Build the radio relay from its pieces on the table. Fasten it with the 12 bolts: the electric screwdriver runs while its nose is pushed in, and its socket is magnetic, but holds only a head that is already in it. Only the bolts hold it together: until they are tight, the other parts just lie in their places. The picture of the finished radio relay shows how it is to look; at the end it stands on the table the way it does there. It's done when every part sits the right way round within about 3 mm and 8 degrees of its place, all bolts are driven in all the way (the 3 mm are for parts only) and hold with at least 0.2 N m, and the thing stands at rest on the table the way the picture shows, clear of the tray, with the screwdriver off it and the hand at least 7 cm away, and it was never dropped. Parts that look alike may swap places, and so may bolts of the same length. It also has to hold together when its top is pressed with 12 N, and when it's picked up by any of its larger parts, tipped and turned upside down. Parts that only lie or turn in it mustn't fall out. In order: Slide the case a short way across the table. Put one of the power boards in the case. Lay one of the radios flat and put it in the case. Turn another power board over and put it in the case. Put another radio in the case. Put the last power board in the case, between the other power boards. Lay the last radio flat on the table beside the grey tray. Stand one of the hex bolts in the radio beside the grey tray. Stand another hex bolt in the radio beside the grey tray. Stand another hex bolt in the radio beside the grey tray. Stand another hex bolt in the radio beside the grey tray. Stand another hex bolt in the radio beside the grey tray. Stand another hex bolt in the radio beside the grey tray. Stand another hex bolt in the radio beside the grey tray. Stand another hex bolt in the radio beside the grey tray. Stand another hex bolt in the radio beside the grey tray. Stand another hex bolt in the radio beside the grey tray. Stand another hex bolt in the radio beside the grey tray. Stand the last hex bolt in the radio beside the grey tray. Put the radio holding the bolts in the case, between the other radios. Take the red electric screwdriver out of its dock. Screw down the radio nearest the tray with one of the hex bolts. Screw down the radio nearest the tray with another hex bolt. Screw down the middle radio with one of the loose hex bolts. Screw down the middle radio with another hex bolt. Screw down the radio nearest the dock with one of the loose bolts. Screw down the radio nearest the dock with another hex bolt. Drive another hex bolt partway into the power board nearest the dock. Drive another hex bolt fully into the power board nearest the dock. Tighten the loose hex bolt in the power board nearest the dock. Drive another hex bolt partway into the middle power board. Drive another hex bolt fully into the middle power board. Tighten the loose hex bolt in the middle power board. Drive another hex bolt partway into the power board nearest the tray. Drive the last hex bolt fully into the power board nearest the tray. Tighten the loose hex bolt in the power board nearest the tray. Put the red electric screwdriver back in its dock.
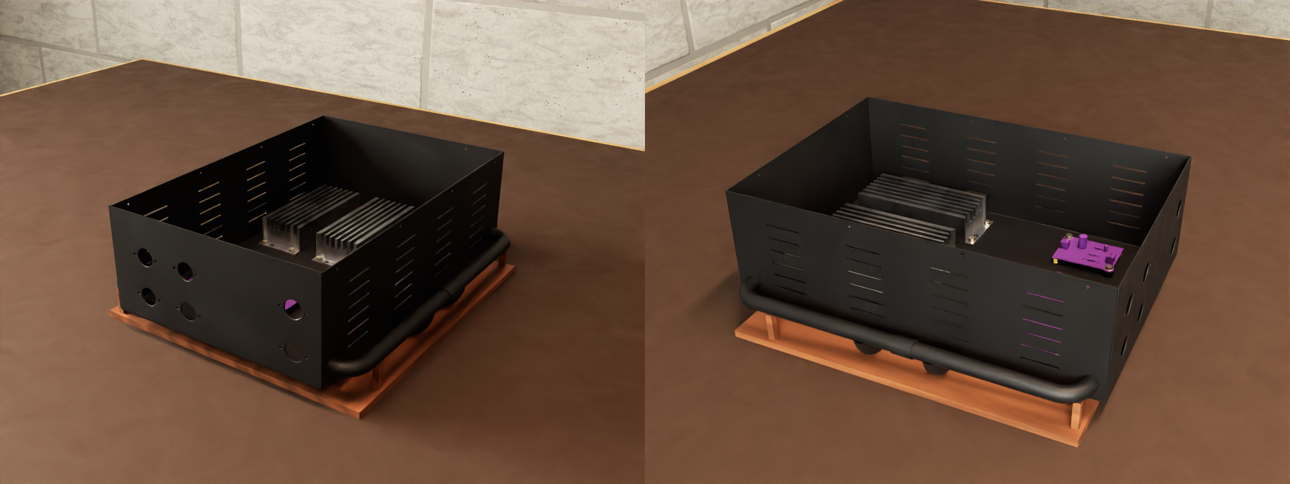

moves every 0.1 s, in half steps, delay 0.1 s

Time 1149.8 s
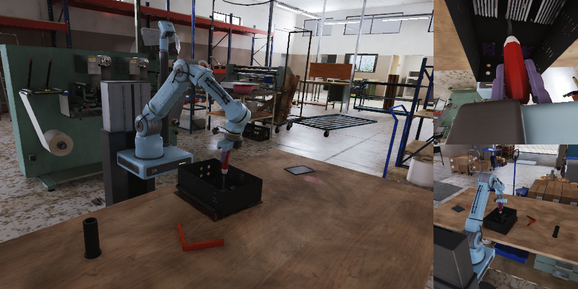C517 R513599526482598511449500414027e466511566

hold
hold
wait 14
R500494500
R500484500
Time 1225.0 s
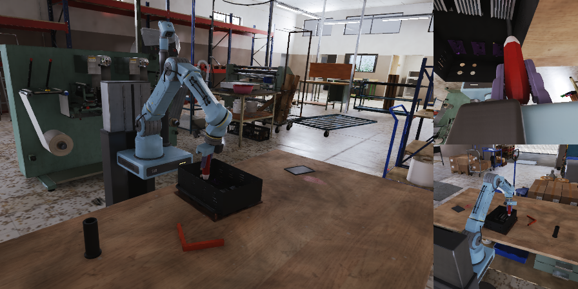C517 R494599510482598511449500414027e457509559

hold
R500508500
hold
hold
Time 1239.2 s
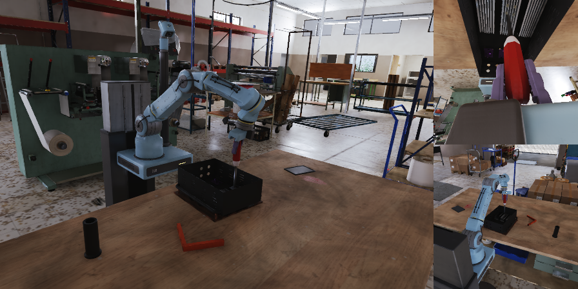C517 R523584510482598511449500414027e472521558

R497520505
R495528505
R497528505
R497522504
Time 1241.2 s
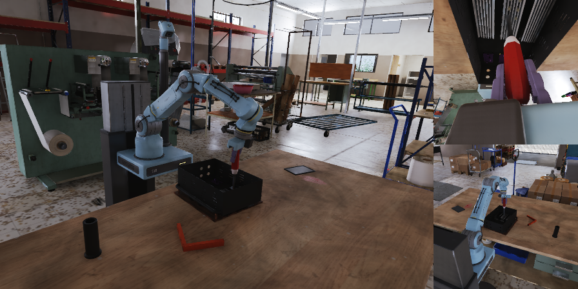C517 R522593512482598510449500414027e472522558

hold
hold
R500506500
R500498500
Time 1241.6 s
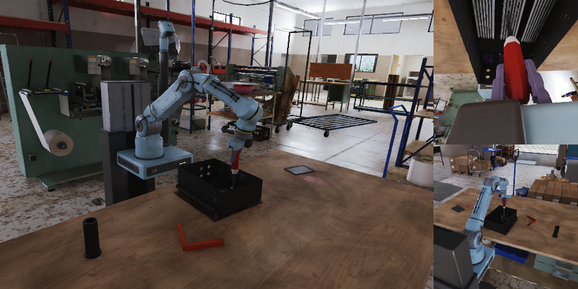C517 R522593512482598510449500414027e472522558

R500486500
R500478500
R498470500
R491478502
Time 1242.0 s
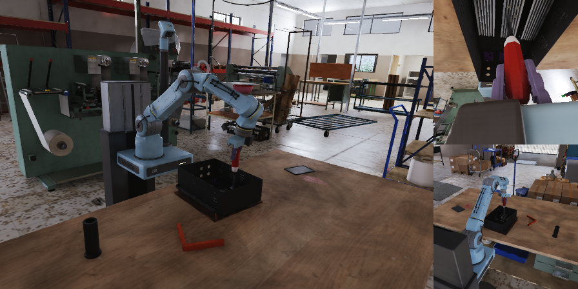C517 R522590512482598511449500414027e472521559

R480490506
R459498512
R439500520
R421498527
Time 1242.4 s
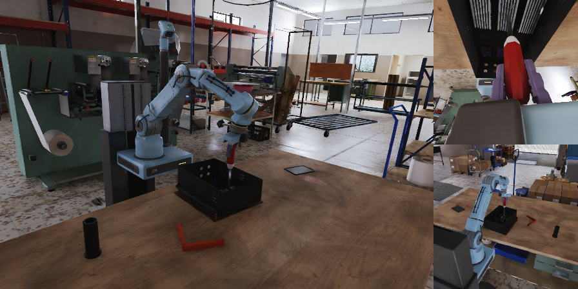C517 R516588514482598511449500414027e468516561

R412496531
R405498534
R406498530
R415500528
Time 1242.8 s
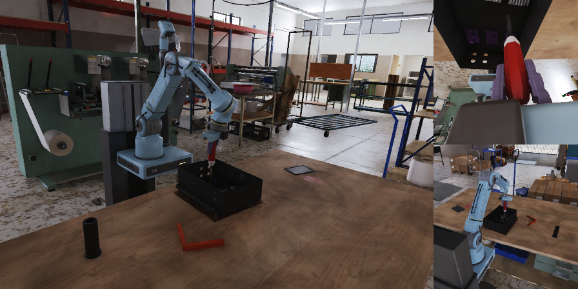C517 R496588521482598511449500414027e456504567

R425500526
R443500519
R463498511
R485498503
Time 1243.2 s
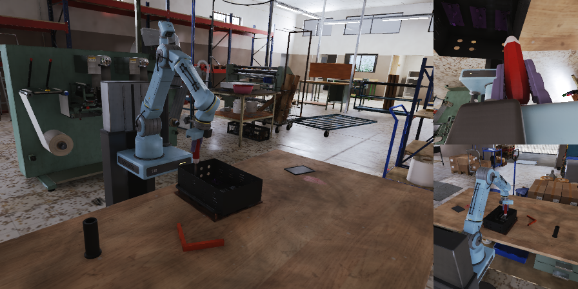C517 R481589525482598511449500414027e446496573

R496498501
hold
hold
hold
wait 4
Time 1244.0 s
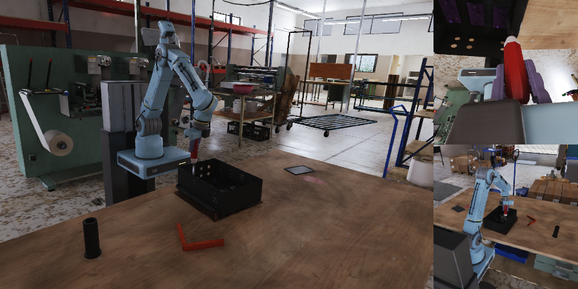C517 R480589526482598511449500414027e445495573

hold
hold
hold
hold
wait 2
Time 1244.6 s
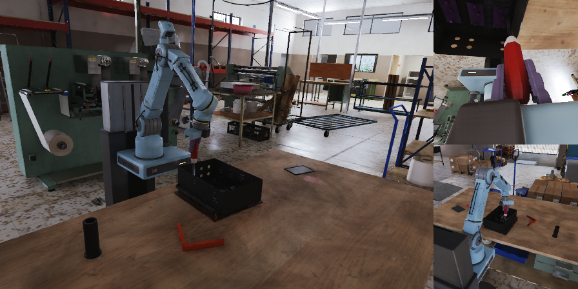C517 R480589526482598511449500414027e445495573

hold
hold
hold
hold
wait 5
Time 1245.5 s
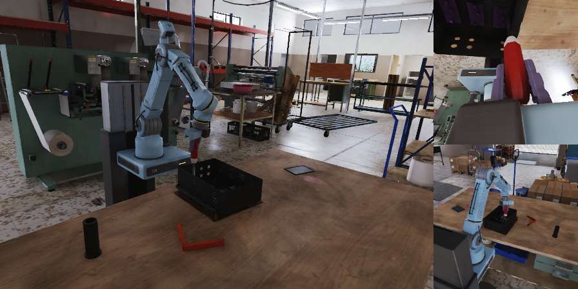C517 R480589526482598511449500414027e445495573

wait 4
R500500500
R500506500
R502514500
R502522498
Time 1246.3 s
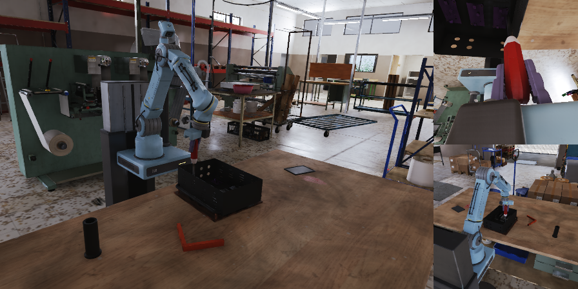C517 R480589526482598511449500414027e445496573

R502526498
R500522500
R500514500
R500508500
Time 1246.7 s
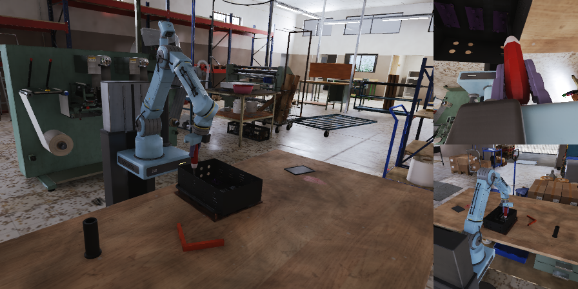C517 R481594525482598511449500414027e447497571

R500504500
R500504500
hold
R500502500
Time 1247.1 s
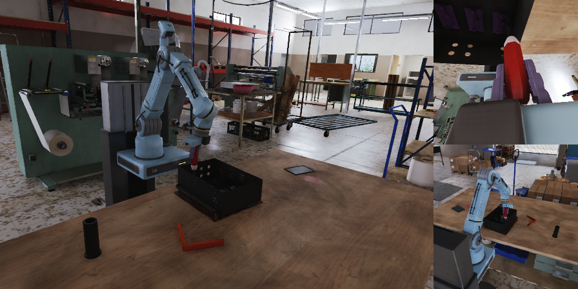C517 R481596525482598511449500414027e448498570

hold
hold
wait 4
R500500500
R500502500
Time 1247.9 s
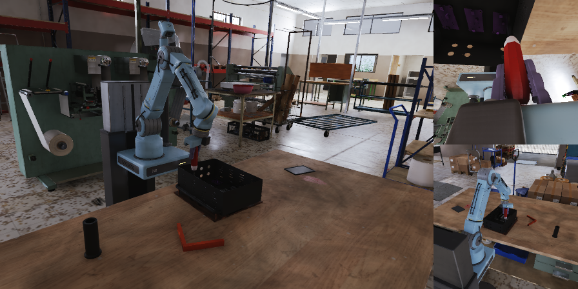C517 R481596525482598511449500414027e448498570

R500502500
R500502500
hold
R500502500
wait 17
R500504500
R500506500
R500508500
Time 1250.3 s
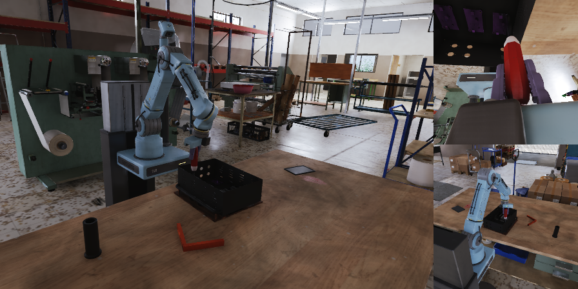C517 R481597525482598511449500414027e448498570

R502510500
R502510500
hold
R500508500
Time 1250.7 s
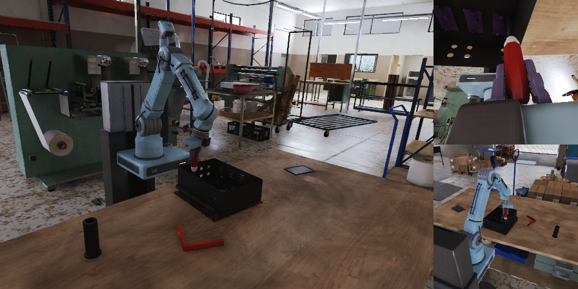C517 R481598525481598511449500414027e448498570

hold
hold
hold
hold
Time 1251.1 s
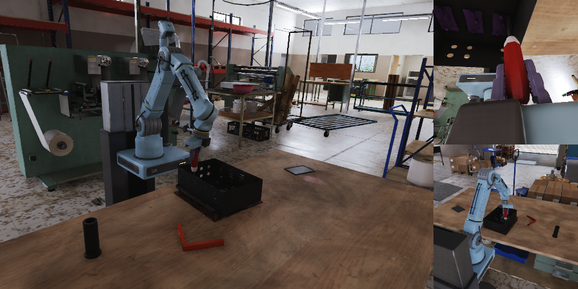C517 R481598525482598511449500414027e448498570

hold
R500506500
R500504500
R500500500
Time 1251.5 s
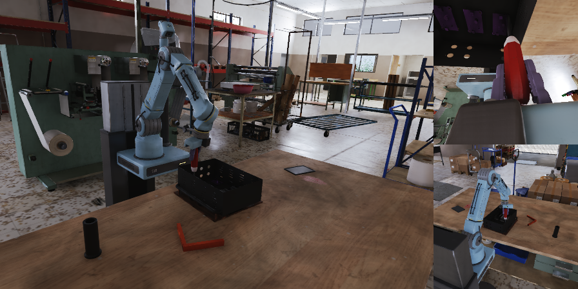C517 R481598526482598511449500414027e448498570

R500500500
R500500500
R500502500
hold
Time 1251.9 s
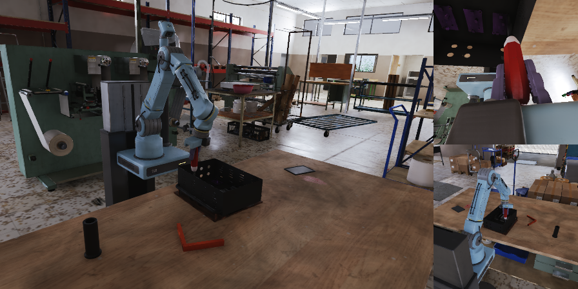C517 R481597525482598511449500414027e448498570

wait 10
R500496500
R500486500
R500464500
R502438498
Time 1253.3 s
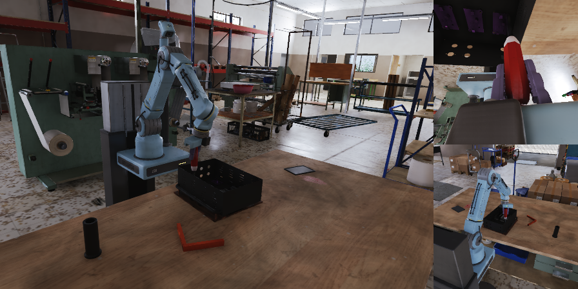C517 R481596525482598511449500414027e448498570

R520438490
R552454474
R577478462
R586494460
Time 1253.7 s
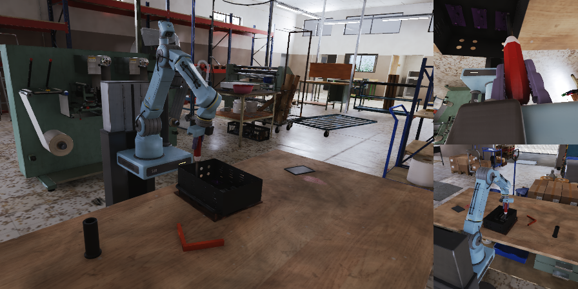C517 R486585523482598511449500414027e447497572

R585500462
R589500461
R585502462
R576500464
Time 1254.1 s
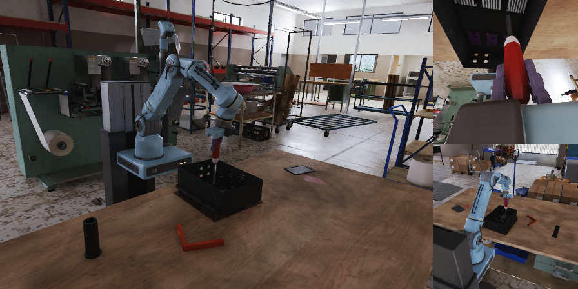C517 R505584514482598511449500414027e460508564

R557498471
R539498479
R522498490
hold
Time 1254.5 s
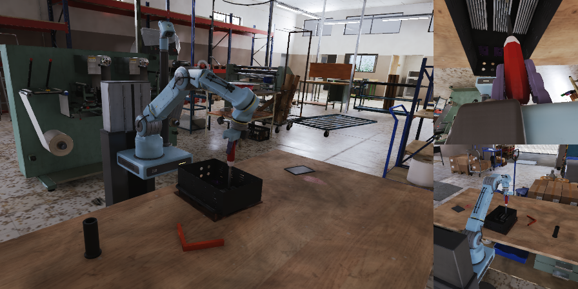C517 R518584508482598511449500414027e469519558

hold
R498498498
hold
hold
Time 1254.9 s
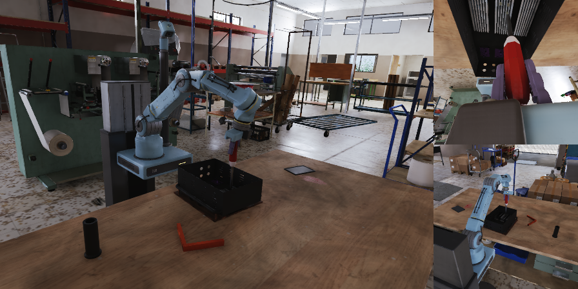C517 R519584507482598511449500414027e470521557

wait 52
R500502502
R497508504
R497516505
R495526505
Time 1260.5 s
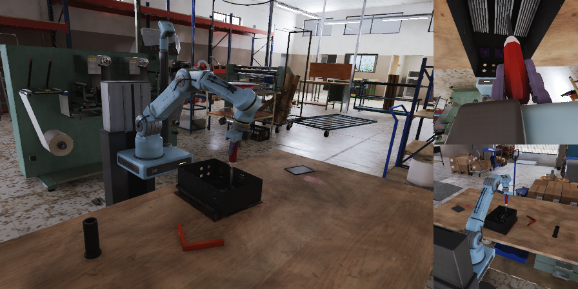C517 R519585508482598511449500414027e470520557

R495530505
R497526504
R500520502
R500516500
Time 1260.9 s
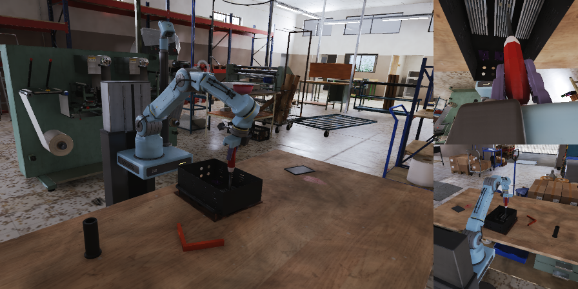C517 R518591508482598511449500414027e470520557

R500512500
R500512500
R502512500
hold
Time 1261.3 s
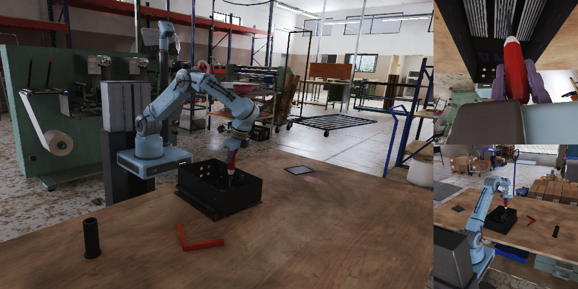C517 R518593509482598510449500414027e470521557

R500508502
hold
hold
hold
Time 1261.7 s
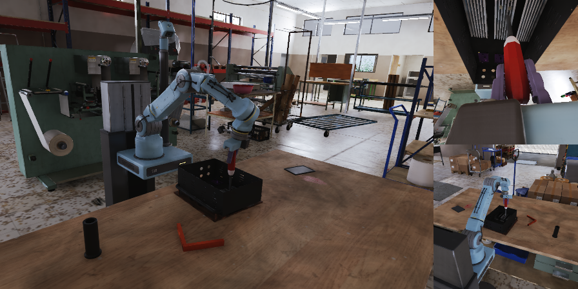C517 R518593509482598510449500414027e470521557

hold
hold
hold
hold
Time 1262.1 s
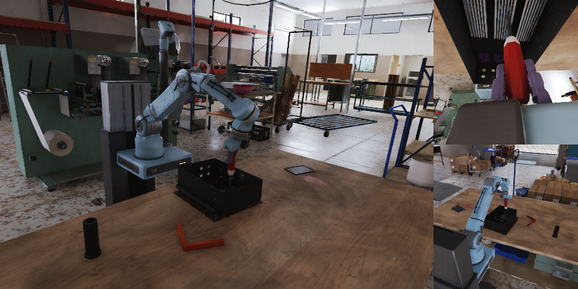C517 R518593509482598510449500414027e470521557

hold
hold
hold
hold
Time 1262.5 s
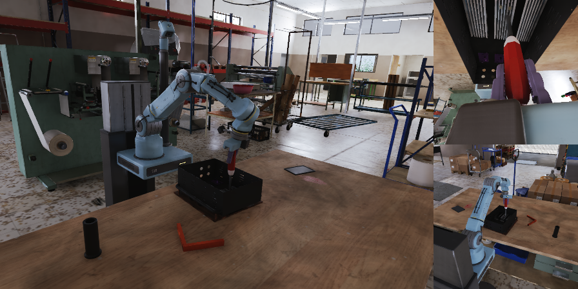C517 R518593509482598510449500414027e470521557

hold
hold
R500500500
R500490500
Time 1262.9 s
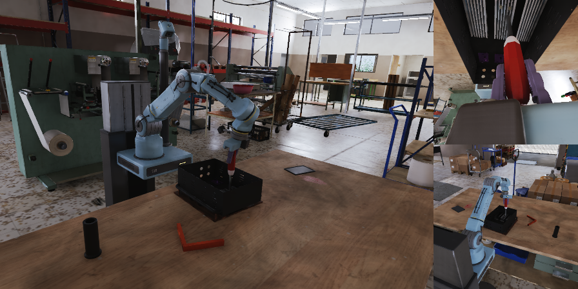C517 R518593509482598510449500414027e470521557

R500482500
R498472502
R493474505
R488488510
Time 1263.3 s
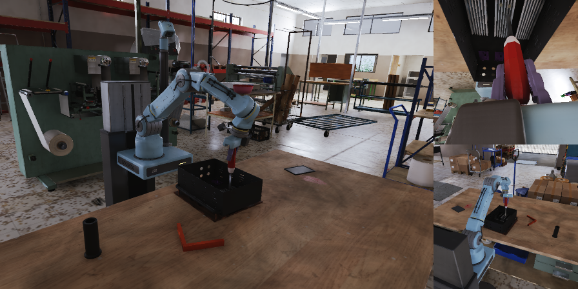C517 R518590509482598511449500414027e470520558

R478498518
R463500531
R447498542
R434498552
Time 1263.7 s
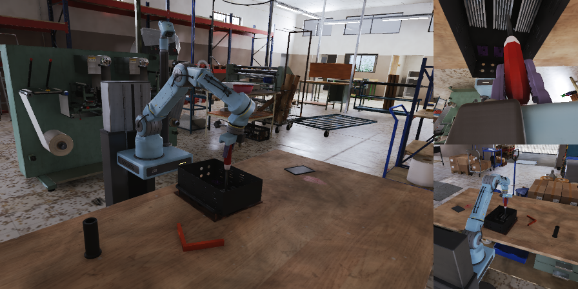C517 R513589513482598511449500414027e465514561

R427498557
R427496559
R429498559
R429500559
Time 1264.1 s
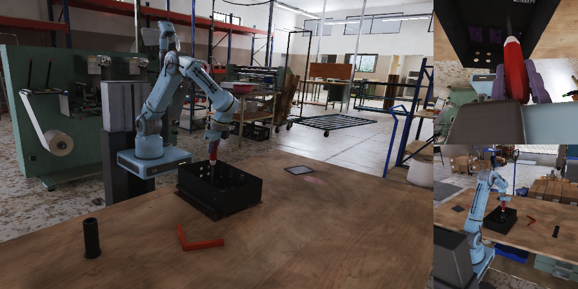C517 R498589525482598511449500414027e455501570

R434500554
R441498549
R456498538
R473498523
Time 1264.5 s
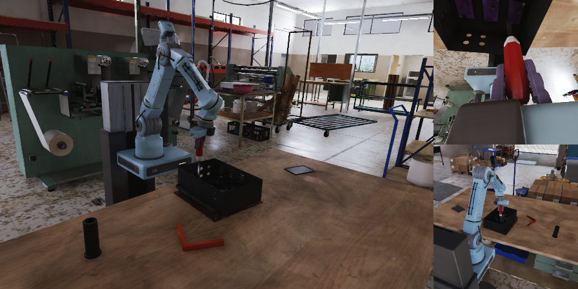C517 R484589537482598511449500414027e445493579

R485500511
hold
hold
hold
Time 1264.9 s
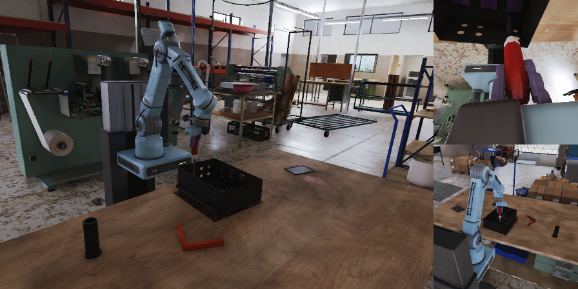C517 R479589540482598511449500414027e442491581

hold
hold
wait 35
R500500500
R500508500
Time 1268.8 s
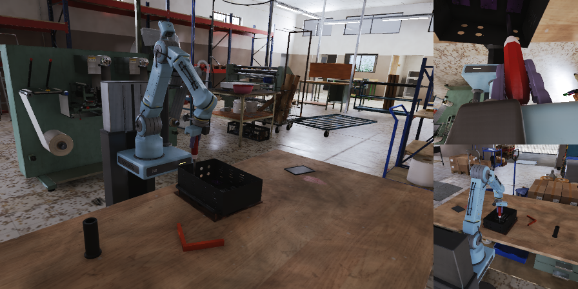C517 R480589540482598511449500414027e442491581

R500516498
R500524498
R500524500
R500518500
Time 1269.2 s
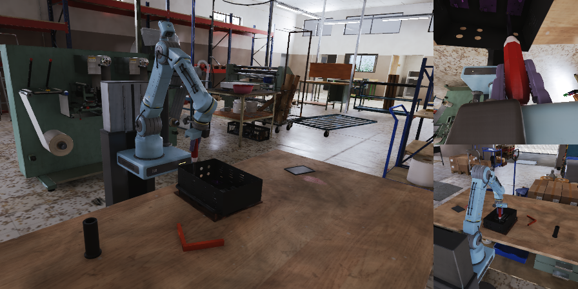C517 R480593540482598511449500414027e443492580

R500510500
R500506500
R500504500
R500502500
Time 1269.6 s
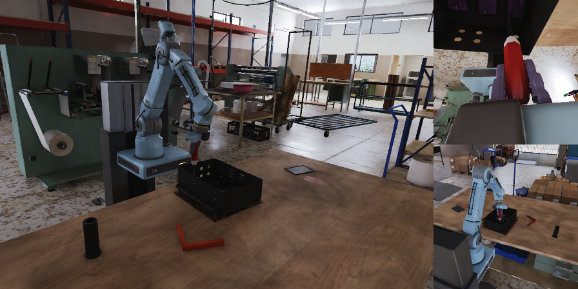C517 R480596540482598511449500414027e445493579

R500502500
hold
hold
hold
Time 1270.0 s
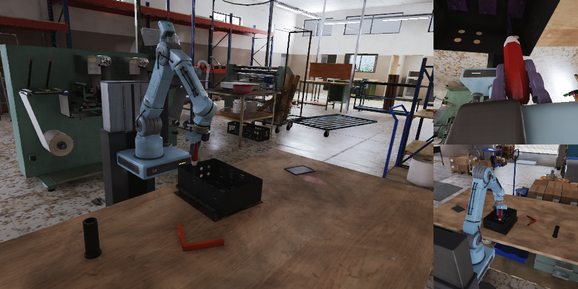C517 R480596540482598511449500414027e445493578

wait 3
R500500500
R500502500
hold
R500502500
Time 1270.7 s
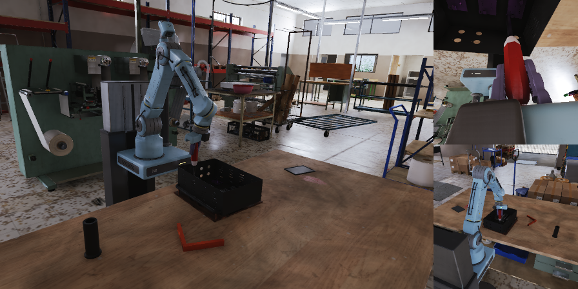C517 R480597540482598511449500414027e445493578

hold
hold
R500502500
hold
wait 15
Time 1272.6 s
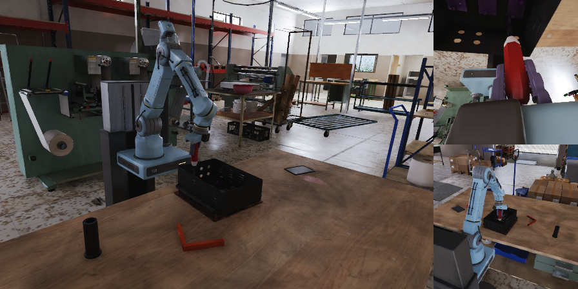C517 R480597540482598511449500414027e445493578

hold
R500504500
R500506500
R500508500
R500510500
R500510502
hold
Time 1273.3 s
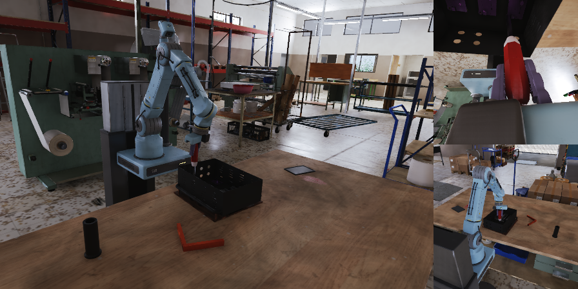C517 R480598540482598511449500414027e446494578

hold
R500508500
hold
hold
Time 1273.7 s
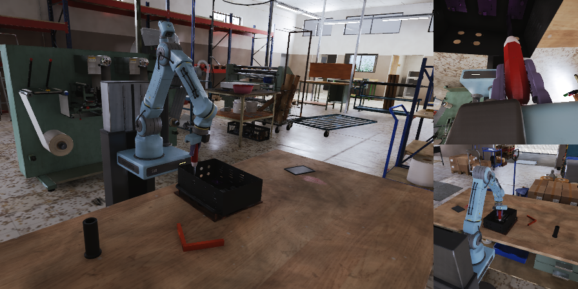C517 R480598540482598510449500414027e446494578

hold
hold
R500508500
hold
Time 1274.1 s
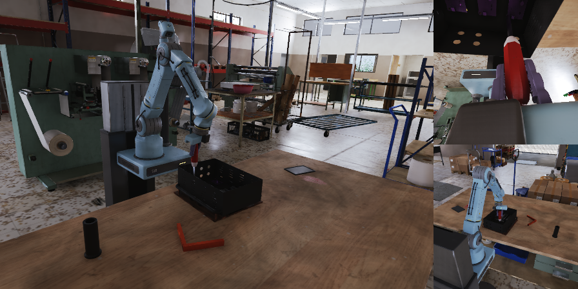C517 R480598540482598511449500414027e446494578

hold
hold
hold
hold
